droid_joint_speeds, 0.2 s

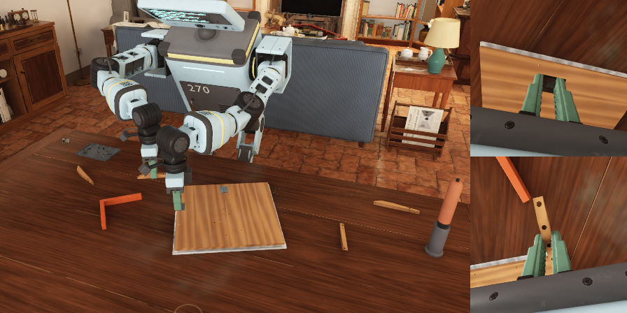R joints 123 9 -102 73 -84 79 129, 565 -14 82, 0 1 -100, -91 -42 -1, 10. L joints 109 4 -62 34 -119 95 -40, 690 138 84, 0 0 -100, -91 -42 0, 17. Torso joints 361. Base. Camera 1524 617 784, -82 -29 -50, -34 94 1

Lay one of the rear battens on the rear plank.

[0.01, 0.03, 0.00, 0.04, 0.00, -0.01, 0.02, 1.00, -0.01, 0.01, 0.00, 0.06, 0.00, 0.02, 0.04, 1.00, 0.000, 0.028, 0.097, 0.00]
